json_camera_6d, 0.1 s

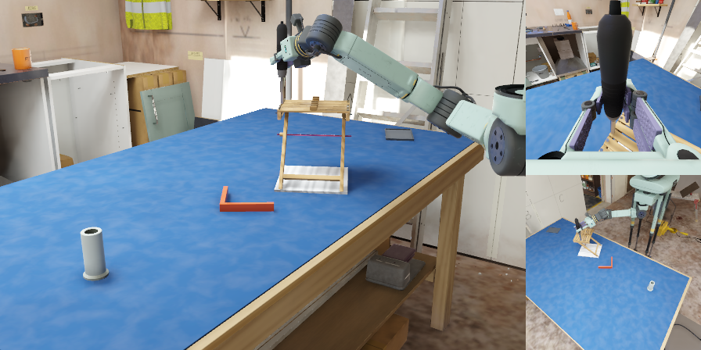R 50 -314 1573, -38 5 92, 91 -15 38, 28. Base. Camera 529, -1 -95 -32
{"arm": {"position": [0.050, -0.314, 1.573], "rotation": [-0.159, -0.987, -0.007, 0.912, -0.150, 0.381], "gripper": 0.028}, "base": [0.000, 0.000, 0.000]}

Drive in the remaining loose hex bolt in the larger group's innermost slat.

{"arm": {"position": [0.050, -0.309, 1.575], "rotation": [-0.163, -0.987, 0.006, 0.912, -0.149, 0.382], "gripper": 0.001}, "base": [0.000, 0.000, 0.000]}
